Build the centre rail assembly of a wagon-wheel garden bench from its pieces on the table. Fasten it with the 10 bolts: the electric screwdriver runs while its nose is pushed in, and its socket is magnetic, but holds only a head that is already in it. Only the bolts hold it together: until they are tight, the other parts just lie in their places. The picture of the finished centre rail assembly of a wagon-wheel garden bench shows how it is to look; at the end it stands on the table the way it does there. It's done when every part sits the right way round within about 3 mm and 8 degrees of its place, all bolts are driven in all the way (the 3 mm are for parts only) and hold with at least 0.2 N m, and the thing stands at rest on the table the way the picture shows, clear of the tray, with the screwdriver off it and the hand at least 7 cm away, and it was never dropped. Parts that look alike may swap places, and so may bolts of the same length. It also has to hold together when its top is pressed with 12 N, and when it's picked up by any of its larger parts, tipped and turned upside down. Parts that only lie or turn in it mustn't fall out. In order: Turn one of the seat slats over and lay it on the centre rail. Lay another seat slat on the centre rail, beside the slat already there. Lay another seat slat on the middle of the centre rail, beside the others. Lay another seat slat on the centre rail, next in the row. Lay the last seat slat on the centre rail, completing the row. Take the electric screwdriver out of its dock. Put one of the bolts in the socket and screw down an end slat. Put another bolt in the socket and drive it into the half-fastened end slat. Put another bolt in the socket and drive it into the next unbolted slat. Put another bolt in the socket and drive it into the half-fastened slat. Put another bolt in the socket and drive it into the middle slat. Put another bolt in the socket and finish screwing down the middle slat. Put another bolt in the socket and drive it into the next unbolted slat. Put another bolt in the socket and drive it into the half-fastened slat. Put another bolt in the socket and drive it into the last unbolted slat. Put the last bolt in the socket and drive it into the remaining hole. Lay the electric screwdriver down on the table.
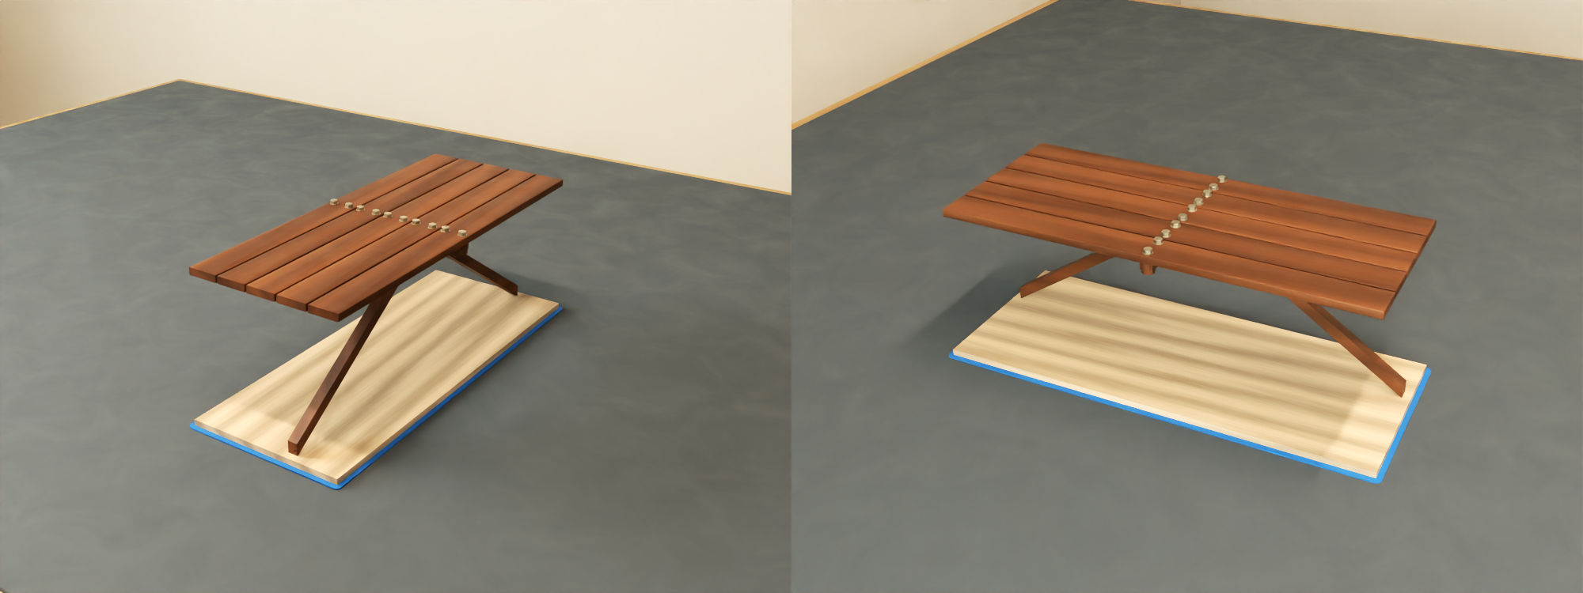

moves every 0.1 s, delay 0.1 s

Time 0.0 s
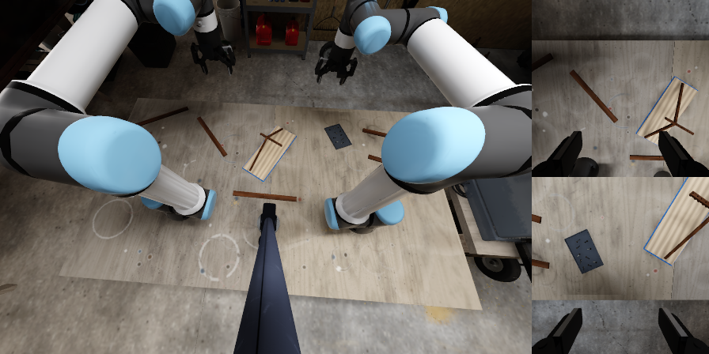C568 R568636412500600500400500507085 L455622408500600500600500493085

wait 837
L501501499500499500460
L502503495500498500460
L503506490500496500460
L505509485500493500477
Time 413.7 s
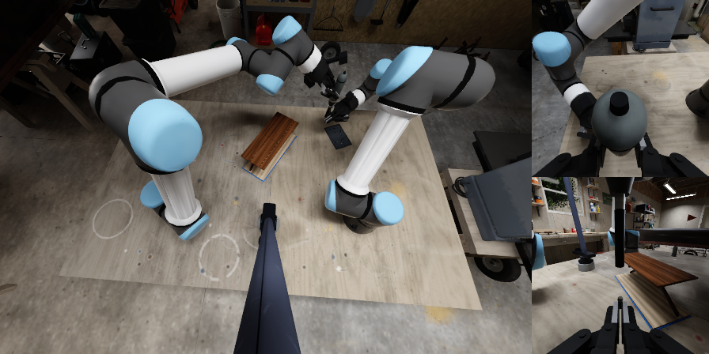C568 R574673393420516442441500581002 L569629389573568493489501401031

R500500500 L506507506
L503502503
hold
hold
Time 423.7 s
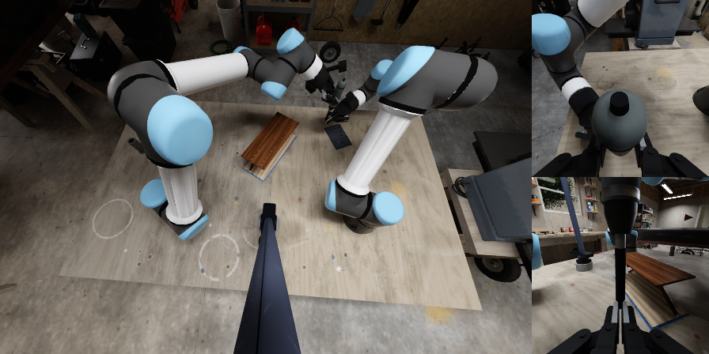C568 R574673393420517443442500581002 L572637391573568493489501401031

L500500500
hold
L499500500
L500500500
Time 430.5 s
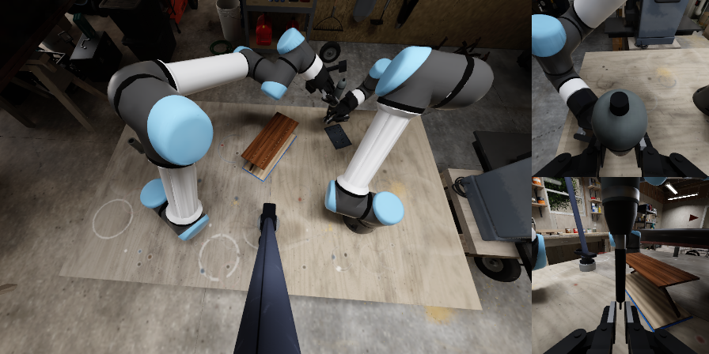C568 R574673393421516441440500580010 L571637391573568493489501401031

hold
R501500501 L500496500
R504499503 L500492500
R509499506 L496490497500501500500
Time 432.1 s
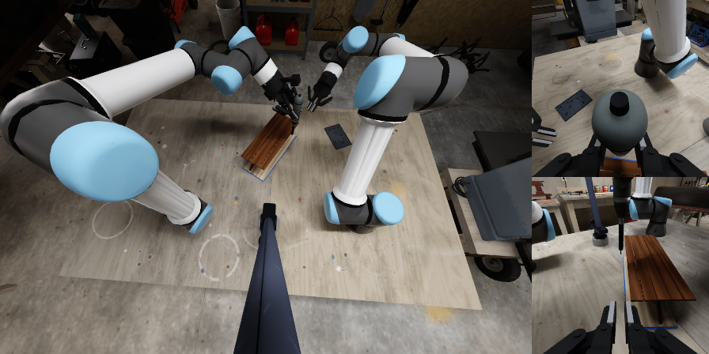C568 R552665403451549428417500556010 L525634367564568464449501414031

R494508491 L480510489500506501500
R497504494 L489514493499504501500
L495513497
L498509500
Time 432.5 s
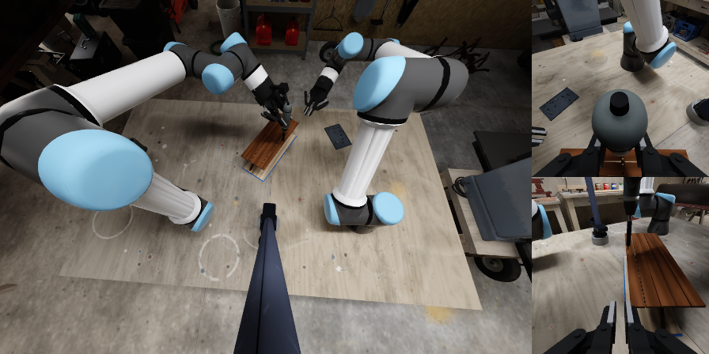C568 R550667400451549428417500556010 L519639364561568459444500417031

R500500500
hold
L500499500
hold
hold
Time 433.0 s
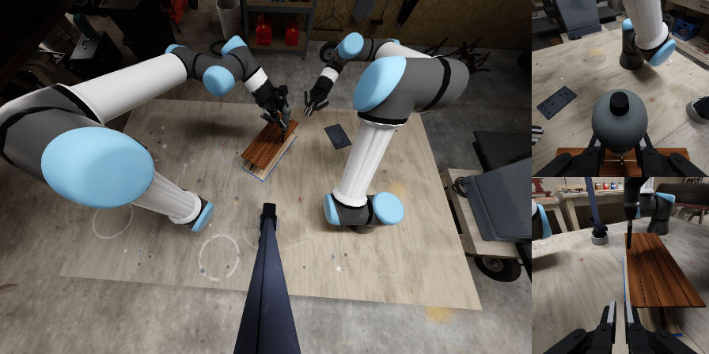C568 R550667400451549428417500556010 L519640364560568459444500417031

hold
hold
hold
hold
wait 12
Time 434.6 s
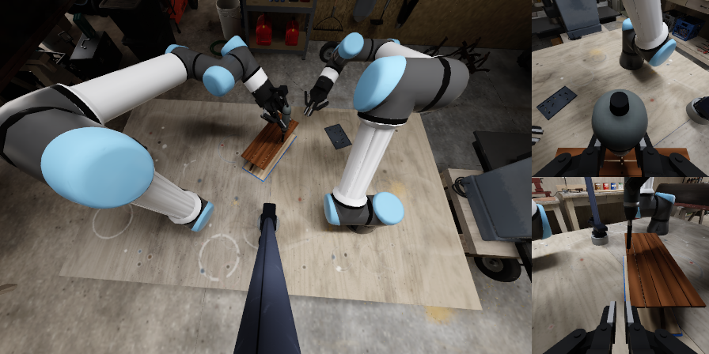C568 R550667400451549428417500556010 L519640364560568459444500417031

hold
hold
hold
hold
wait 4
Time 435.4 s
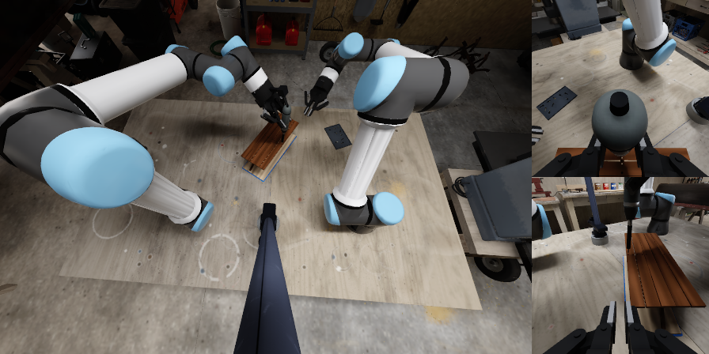C568 R550667400451549428417500556010 L519640364560568459444500417031

hold
hold
hold
hold
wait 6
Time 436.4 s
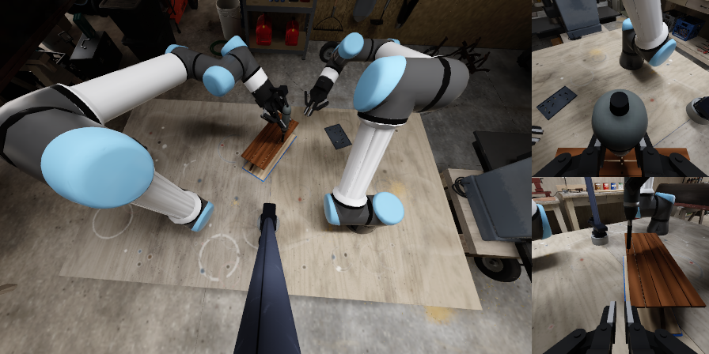C568 R550667400451549428417500556010 L519640364560568459444500417031

hold
hold
hold
hold
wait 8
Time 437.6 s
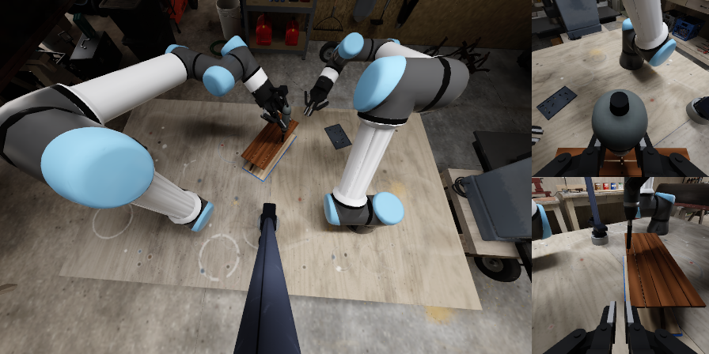C568 R550667400451549428417500556010 L519640364560568459444500417031

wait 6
R499501499 L500500500
R498504496 L499503499
R496506493 L498505498
R494509489 L498504499
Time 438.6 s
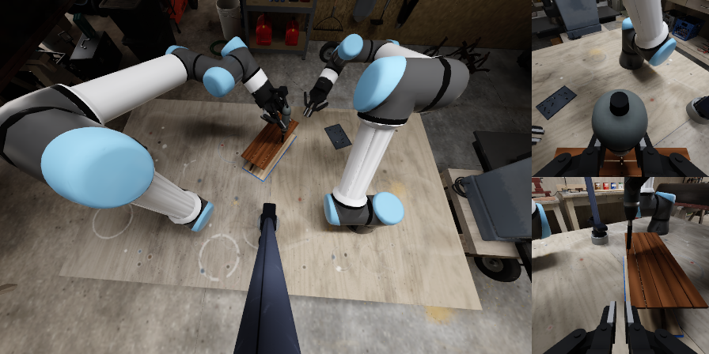C568 R549669398451549428417500556010 L519641364560568459444500417031

R494510488 L499503500
R493511487 L500502500
R493510487 L500502500
R494509489 L500501500
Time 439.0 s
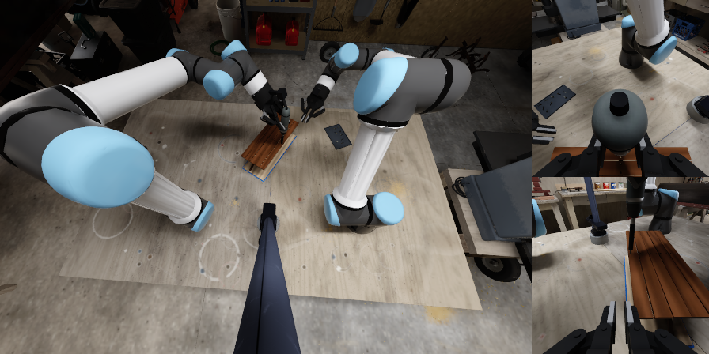C568 R546673393451549428417500556010 L519643364560568459444500417031

R494508491 L500501500
R495506493
R496503496
R498501499
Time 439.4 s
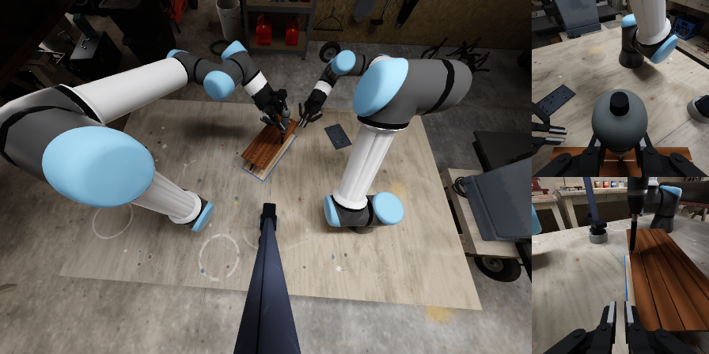C568 R544676390451549428417500556010 L519643364560568459444500417031

R499500501
R499500501
hold
hold
